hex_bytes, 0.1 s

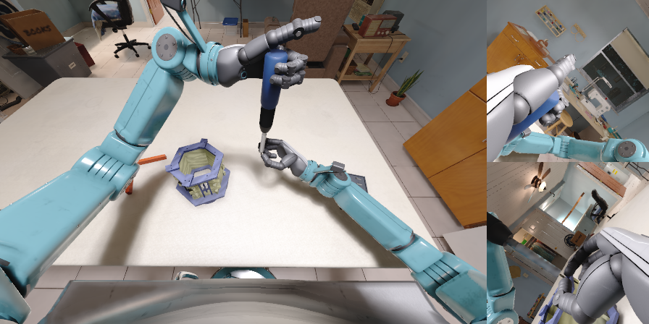R 41 349 269, -95 -19 -24, -24 -2 97, 0, tips 18 36 106, 19 58 108, 7 44 69. L 74 122 217, 52 -1 -85, -85 -5 -52, 0, tips 66 -94 79, 21 -45 80, 5 -42 78. Base. Head 0 55. Camera 525, 0 82 57, 100 0 0

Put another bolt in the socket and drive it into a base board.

800800800800800800F52800800800800800800800800800800800800800800800FFF800800800800800800800800800800800800800800
